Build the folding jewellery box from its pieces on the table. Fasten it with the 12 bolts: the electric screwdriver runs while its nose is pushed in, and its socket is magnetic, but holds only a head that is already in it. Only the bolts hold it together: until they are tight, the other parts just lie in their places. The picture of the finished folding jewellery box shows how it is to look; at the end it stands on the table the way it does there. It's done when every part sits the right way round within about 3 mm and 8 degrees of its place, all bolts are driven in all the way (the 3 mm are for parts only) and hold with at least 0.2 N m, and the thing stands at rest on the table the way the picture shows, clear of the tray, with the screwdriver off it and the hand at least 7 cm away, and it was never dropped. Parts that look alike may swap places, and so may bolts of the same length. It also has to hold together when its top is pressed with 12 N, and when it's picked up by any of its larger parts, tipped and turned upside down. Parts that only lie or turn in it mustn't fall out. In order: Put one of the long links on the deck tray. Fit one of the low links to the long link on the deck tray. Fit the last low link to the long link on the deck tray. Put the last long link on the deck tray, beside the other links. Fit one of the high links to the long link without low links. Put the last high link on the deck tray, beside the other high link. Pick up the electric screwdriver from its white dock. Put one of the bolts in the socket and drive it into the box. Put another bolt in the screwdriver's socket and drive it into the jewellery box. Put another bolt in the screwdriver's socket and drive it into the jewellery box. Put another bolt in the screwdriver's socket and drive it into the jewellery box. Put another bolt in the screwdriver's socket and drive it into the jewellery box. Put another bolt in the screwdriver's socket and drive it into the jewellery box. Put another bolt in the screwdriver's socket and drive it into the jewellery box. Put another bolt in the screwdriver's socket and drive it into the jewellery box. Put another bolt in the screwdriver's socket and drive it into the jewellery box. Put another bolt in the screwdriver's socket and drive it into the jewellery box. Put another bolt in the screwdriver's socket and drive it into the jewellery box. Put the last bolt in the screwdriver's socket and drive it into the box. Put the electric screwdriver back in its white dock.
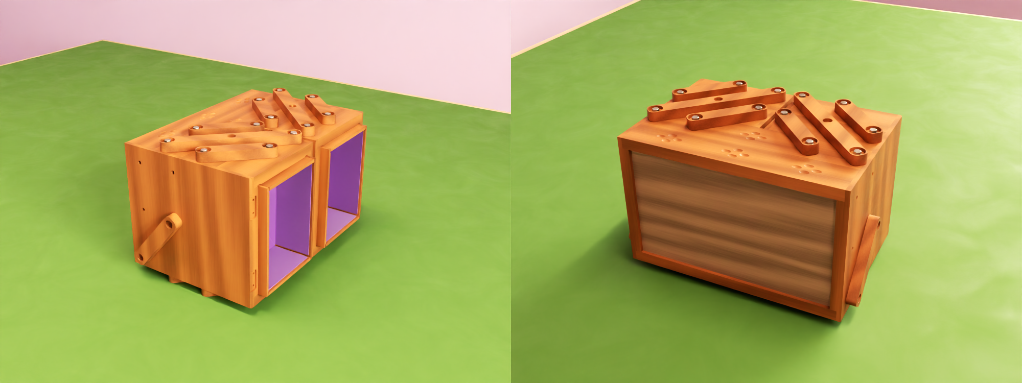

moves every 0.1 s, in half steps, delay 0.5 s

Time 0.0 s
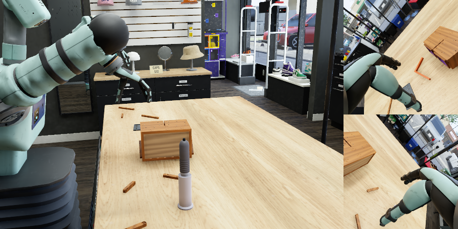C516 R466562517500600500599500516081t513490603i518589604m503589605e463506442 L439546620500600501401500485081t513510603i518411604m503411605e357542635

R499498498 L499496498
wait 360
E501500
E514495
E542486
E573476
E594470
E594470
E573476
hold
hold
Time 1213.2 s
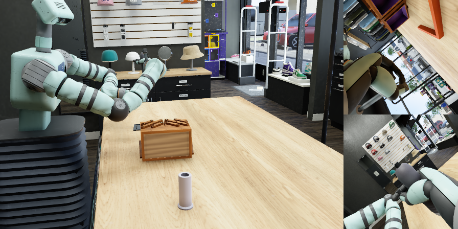C516 R455545657413500549549497587000t511547598i517525596m505535564e444581562 L469592653581516556444499583000t515466590i516457591m505463559e408572719

hold
hold
hold
hold
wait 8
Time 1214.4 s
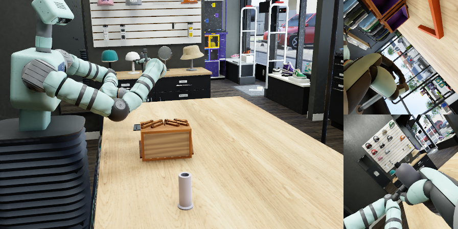C516 R455545657413500549549497587000t511547598i517525596m505535564e444581562 L469592653581516556444499583000t515466590i516457591m505463559e408572719

hold
hold
hold
Rt508512493
hold
Rt507512493
Rt507511494
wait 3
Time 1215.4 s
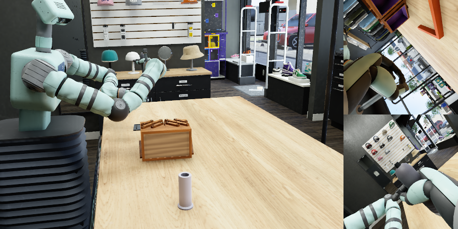C516 R455545657413500549549497587000t511547597i517525596m505535564e444581562 L469592653581516556444499583000t515466590i516457591m505463559e408572719

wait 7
R498490498 Lt501496498i501504498
R497476496 Lt501490494i502510493m500500499
R496470486500504500500 Lt503484489i504515488m500500498
R498474460500512500500 Lt503482488i504516487m500500497
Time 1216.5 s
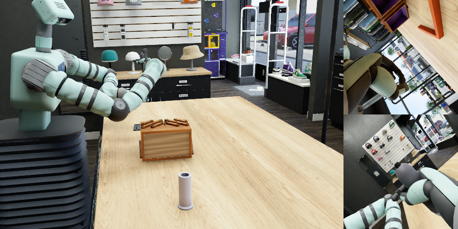C516 R455545657413500549549497587000t511547597i517525596m505535564e444581562 L469592653581516556444499583000t515466590i516457591m505463559e408572719

R502486433500518500500
R505500412500524502500 Li504516488m500500497
R506508404500526502500 L498498498498500500500t503482488
R506512404500528502500t507510495 L497498507492498501500i504516487m500500498
R506514406500528502500 L494500515484496502500t503484490i503514489m500500498
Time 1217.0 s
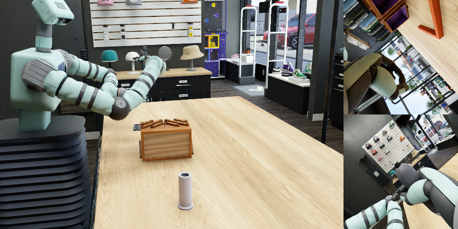C516 R455541655414500551551497586000t511547597i517525596m505535564e445580557 L469592653581517556444500583000t515465589i516458591m506463557e408572719

R507514408500526502500 L493502523474494504500t503483488i504516487m500499498
R507512408498526502500t507511495 L492504529467492507500t503484488i504515488m500499499e473494524
R506510406498528500500 L490508530465492507500t502490493i502509493m500500503
R506510406500528500500t507511494 L490508530465492509500t500500498i500500498m500501508
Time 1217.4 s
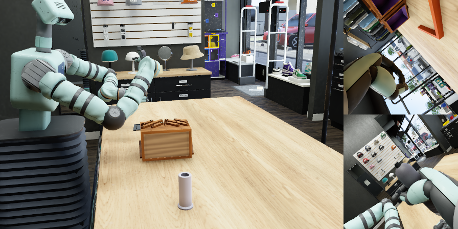C516 R457542637425499567567498575000t511547597i517525596m505535564e440586536 L469592653581518555444501583000t515464590i516458591m506463554e407572720

R507512408500526502500 L492510529465492509500t500505500i499495500m500501506
R507514410498526502500 L492510529465492509500
R509514410498526502500 L492510529467492511500i499496501m500500502
R509512412500526502500 L492510529468492513500t500502501e473478524
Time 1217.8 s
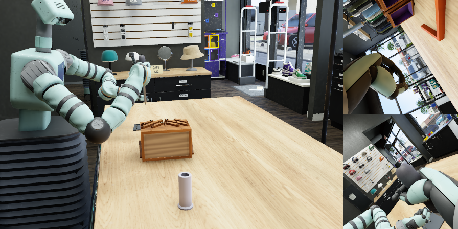C516 R459546617442498581581499558000t511547597i517525596m505535564e428588515 L468594659578533554439515578000t515464590i516458591m506462553e401572725

R509512422498522500500 L492514527466492515500m500500502
R507514440498518500500 L492516527466492515500t500501500i500499500m500500502
R503518469 L494518525468492517500t500501500
R501518490 L496520525468494519500
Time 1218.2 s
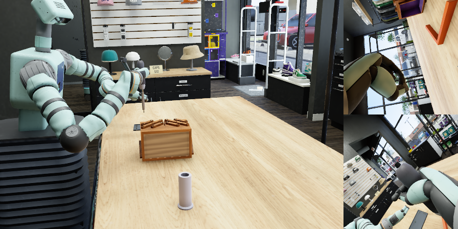C516 R462549597461497592592501539000t511547597i517525596m505535564e412588500 L466597665571552547433530568000t514468590i516453591m506464559e394571731

R500508498500502500500 L498520525468494517500
R498500500 L495522523470492519500
L493524521470492519500
L495526521471492521500
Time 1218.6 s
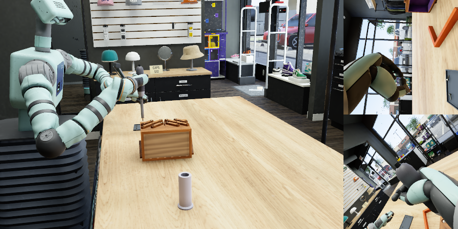C516 R465553582475498597597502525000t511547597i517525596m505535564e400589494 L464602671561571535425538555000t514469590i515452592m506464561e388566735

L497528521471492523500
L499528518471492523500
L498530516473492524500
L498532516473492524500e506484501
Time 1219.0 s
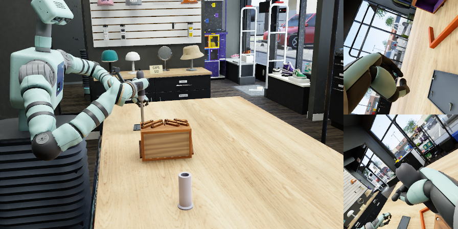C516 R465555581476497597597502524000t511547597i517525596m505535564e399591495 L464608675549585520417538541000t514470590i515451592m506464562e383563738

L498534516476492526500
L498534516476492526500
L498536514474492526500
Rt507510495 L498534514476492526500
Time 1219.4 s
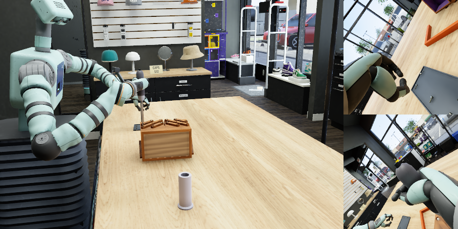C516 R465555581476497597597502524000t511547597i517525596m505535564e399591495 L463615679532595502409530528000t514470590i515451592m506464562e381561740

L498530512479494523500
L498522510483496519500
L497514509488496512500
L497508505493496507500
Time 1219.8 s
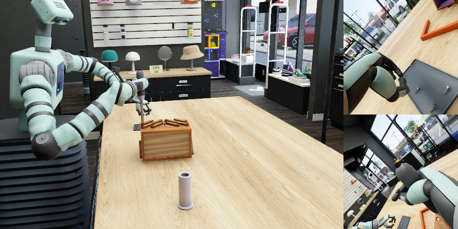C516 R465555581476497597597502524000t511547597i517525596m505535564e399591495 L462624682513598484403516518000t514470590i515451592m506464562e383558740

hold
hold
hold
hold
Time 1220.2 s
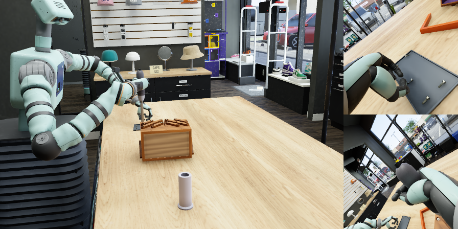C516 R465555581476497597597502524000t511547597i517525596m505535564e399591495 L462631684499595470401502512000t514470590i515451592m506464562e386555739

hold
hold
hold
hold
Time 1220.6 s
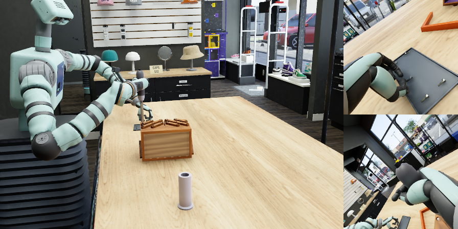C516 R465555581476497597597502524000t511547597i517525596m505535564e399591495 L462631684497595468401501511000t514470590i515451592m506464562e386555739

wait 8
Ri502492494
hold
hold
Ri502493495
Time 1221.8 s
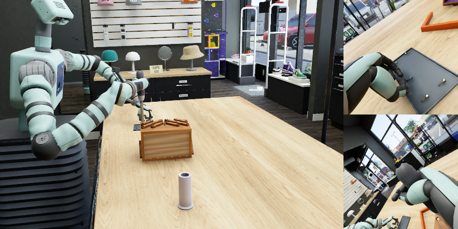C516 R465555581476497597597502524000t511547597i517525596m505535564e399591495 L462631684497595468401501511000t514470590i515451592m506464562e386555739

hold
hold
hold
hold
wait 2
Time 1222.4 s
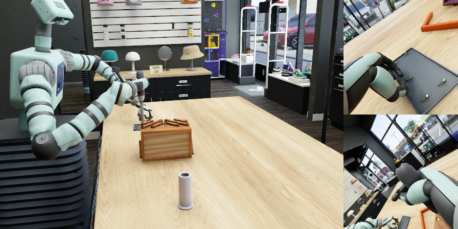C516 R465555581476497597597502524000t511547597i518525596m505535564e399591495 L462631684497595468401501511000t514470590i515451592m506464562e386555739

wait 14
Rt507511495
hold
Rt507511494
hold
hold
hold
hold
hold
hold
hold
hold
hold
hold
hold
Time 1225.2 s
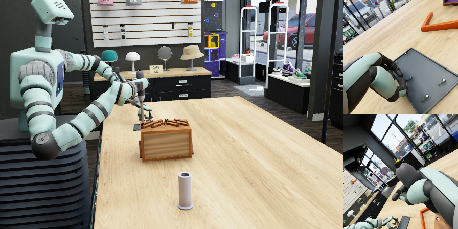C516 R465555581476497597597502524000t511547597i518525596m505535564e399591495 L462631684497595468401501511000t514470590i515451592m506464562e386555739

hold
hold
hold
hold
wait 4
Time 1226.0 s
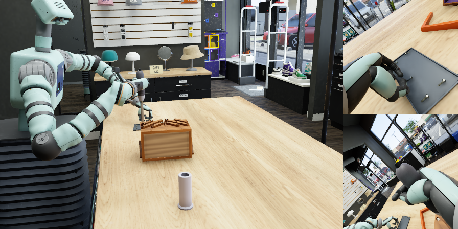C516 R465555581476497597597502524000t511547597i518525596m505535564e399591495 L462631684497595468401501511000t514470590i515451592m506464562e386555739

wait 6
R498500500498500500500
R498504502
R498504502498500500500e503508506
R498502500
R496500499
R496500499
R498502500
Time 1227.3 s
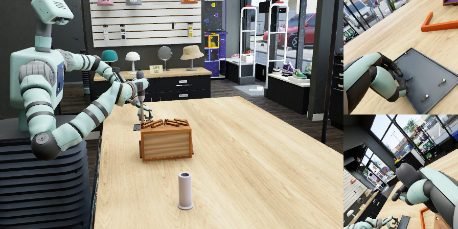C516 R465556582476498597597503524000t511547597i518525596m505535564e399591495 L462631684497595468401501511000t514470590i515451592m506464562e386555739

R498502500
L498498500
hold
hold
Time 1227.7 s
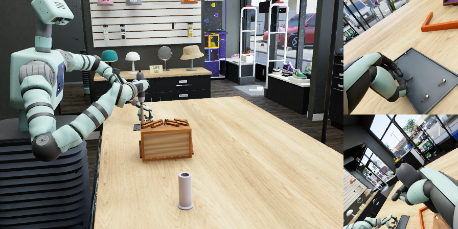C516 R465557581476498597597503524000t511547597i518525596m505535564e399592495 L462631684497595468401501511000t514470590i515451592m506464562e386555739

hold
hold
hold
hold
hold
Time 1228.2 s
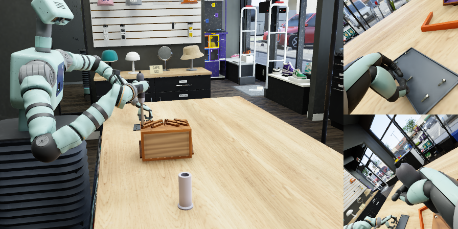C516 R465558581476498597597503524000t511547597i518525596m505535564e398592496 L462632684497595468401501511000t514470590i515451592m506464562e386555739

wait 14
Rt508511495
hold
hold
Rt508512494
Rt508512493
hold
hold
Rt507511494i501493495
hold
hold
hold
hold
Rt508510495
hold
hold
R498498500
R498500500
R498502498
R496504499
R496502501
R498502500
R498504500i502492494
hold
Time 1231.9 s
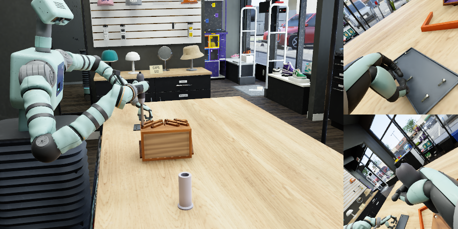C516 R465558581476498597597503524000t511547597i517525596m505535564e398593496 L462632684497595468401501511000t514470590i515451592m506464562e386555739

R500502498
R500502498t507511494i501493495
hold
R498502498
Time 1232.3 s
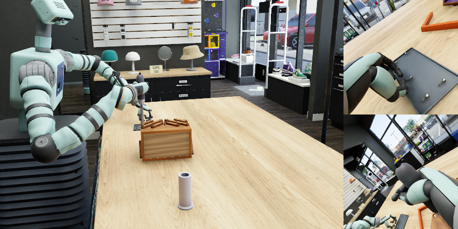C516 R465559582476498597597503524000t511547597i517525596m505535564e398593496 L462631685497595468401501511000t514470590i515451592m506464562e386555739

hold
R500502498
hold
hold
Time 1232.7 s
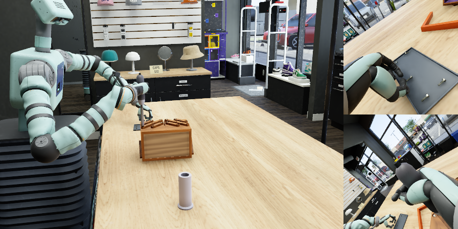C516 R465560582476499597597503524000t511547597i517525596m505535564e398593496 L462632685497595468401501511000t514470590i515451592m506464562e386556739

R498502500
hold
hold
R500502498
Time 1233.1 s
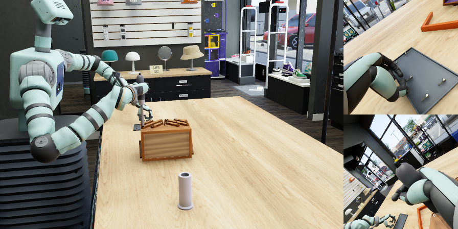C516 R465560582476499597597503524000t511547597i517525596m505535564e398593496 L462632685497595468401501511000t514470590i515451592m506464562e386556739

R500504498
hold
Rt507510495
hold
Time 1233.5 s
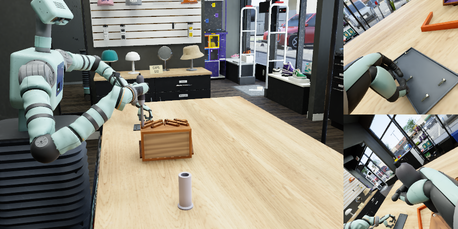C516 R465560582476499597597503524000t511547597i517525596m505535564e398593496 L462632685497595468401501511000t514470590i515451592m506464562e386556739

hold
Rt507511495
R498502498
Rt507511494i502492494
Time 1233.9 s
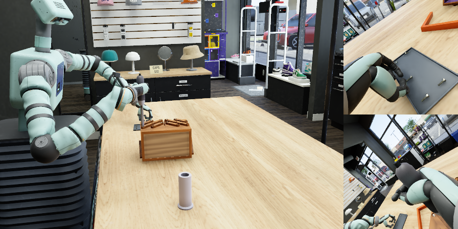C516 R465560582476499597597503524000t511547597i517525596m505535564e397594496 L462632685497595468401501511000t514470590i515451592m506464562e386556739

hold
R500504498
Ri501493495
hold
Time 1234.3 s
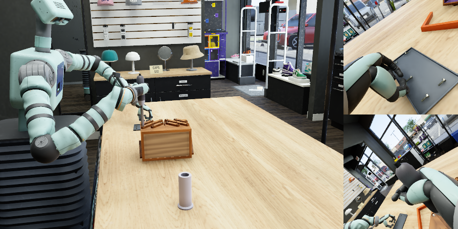C516 R465560582476499597597503524000t511547598i517525596m505535564e397594496 L462632685497595468401501511000t514470590i515451592m506464562e386556739

hold
hold
hold
R498502500
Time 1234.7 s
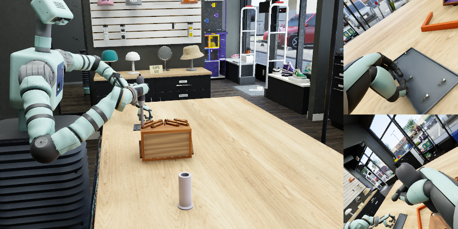C516 R465561581476499597597502524000t511547597i518525596m505535564e397594496 L462632685497595468401501511000t514470590i515451592m506464562e386555739

hold
hold
R500504498
hold
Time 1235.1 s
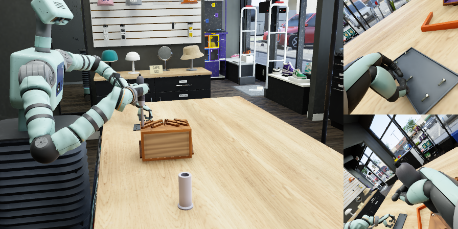C516 R465561581476499597597503524000t511547597i517525596m505535564e397594496 L462632685497595468401501511000t514470590i515451592m506464562e386556739

hold
hold
hold
hold
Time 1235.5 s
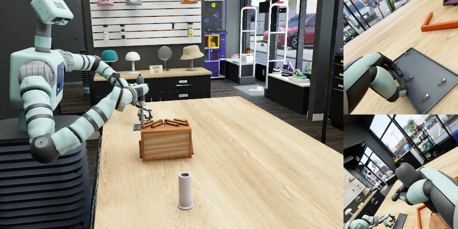C516 R465561582476499597597502524000t511547597i517525596m505535564e397594497 L462632685497595468401501511000t514470590i515451592m506464562e386555739

hold
R498504498i502492494
Rt507510495
hold
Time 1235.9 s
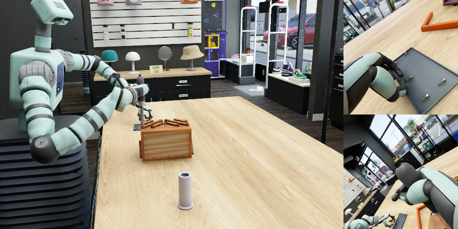C516 R465561582476499597597503524000t511547597i517525596m505535564e397594497 L462632685497595468401501511000t514470590i515451592m506464562e386555739

Ri502493495
hold
Rt507511494
hold
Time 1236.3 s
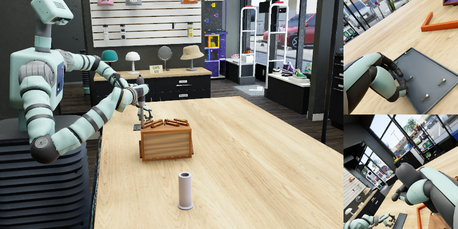C516 R465561582476499597597503524000t511547597i518525596m505535564e397594497 L462632685497595468401501511000t514470590i515451592m506464562e386555739

hold
hold
Rt507511495
hold
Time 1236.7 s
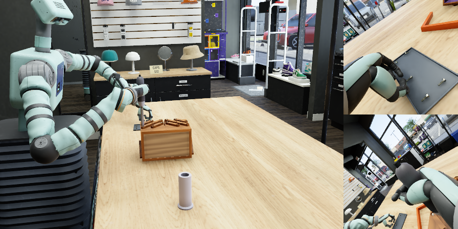C516 R465561582476499597597503524000t511547597i518525596m505535564e397594497 L462632685497595468401501511000t514470590i515451592m506464562e386555739

hold
Rt507512494
hold
Re504442457
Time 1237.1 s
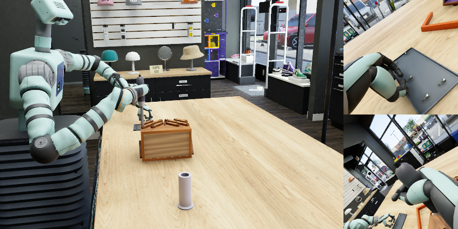C516 R465561582476499597597503524000t511547597i518525596m505535564e397594497 L462632685497595468401501511000t514470590i515451592m506464562e386556739

Ri501493495
hold
hold
hold
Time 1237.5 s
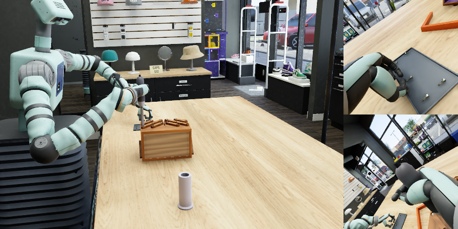C516 R465561582476499597597503524000t511546598i518525596m505535564e397594497 L462632685497595468401501511000t514470590i515451592m506464562e386556739

hold
hold
hold
hold
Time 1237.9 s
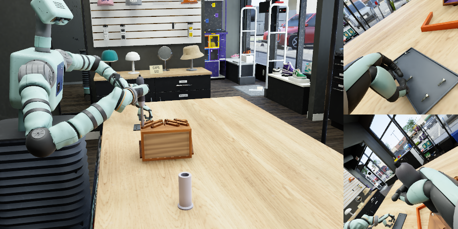C516 R465561581476499597597502524000t511546598i517525596m505535564e397586491 L462632684497595468401501511000t514470590i515451592m506464562e386555739

hold
hold
Rt508512493
hold
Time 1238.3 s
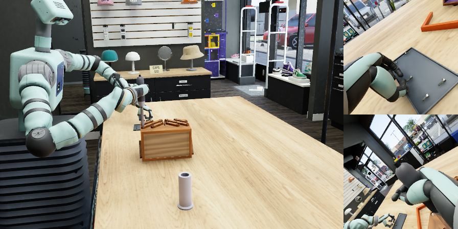C516 R465561582476499597597503524000t511546598i517525596m505535564e397586491 L462632685497595468401501511000t514470590i515451592m506464562e386555739

hold
Rt507511494
Rt507511495
hold
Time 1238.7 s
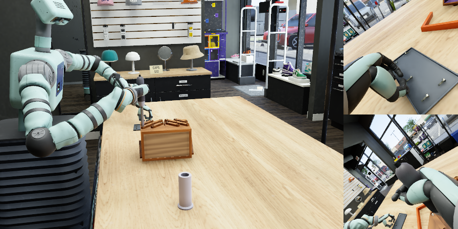C516 R465561582476499597597503524000t511547598i517525596m505535564e397586491 L462632685497595468401501511000t514470590i515451592m506464562e386555739

hold
Rt507512493
hold
hold
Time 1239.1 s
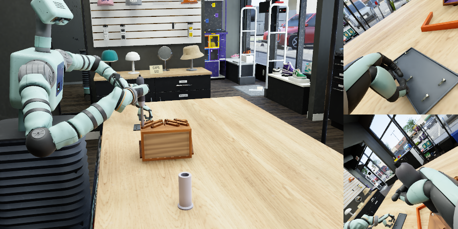C516 R465561582476499597597503524000t511547597i517525596m505535564e397586491 L462632685497595468401501511000t514470590i515451592m506464562e386555739

Rt507511494
Rt507510495
hold
hold
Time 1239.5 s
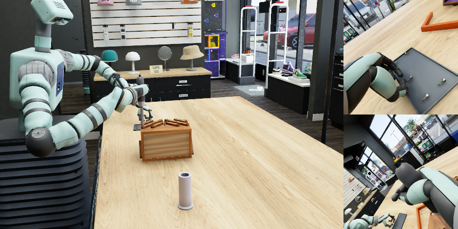C516 R465561582476499597597503524000t511547597i517525596m505535564e397586491 L462632685497595468401501511000t514470590i515451592m506464562e386555739

hold
L499502494
L502510488498496500500
L502516488
